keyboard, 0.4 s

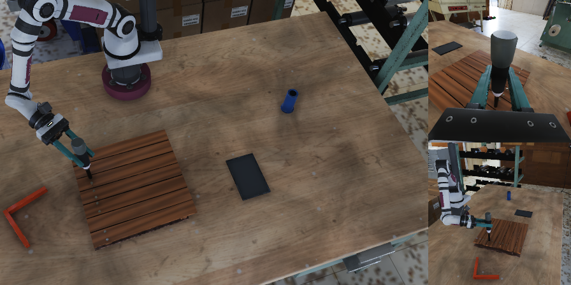R -270 1039 573, 77 30 -57, -60 1 -80, 30. Camera 1210, 7 85 52, 100 -8 0

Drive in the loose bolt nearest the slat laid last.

> x30
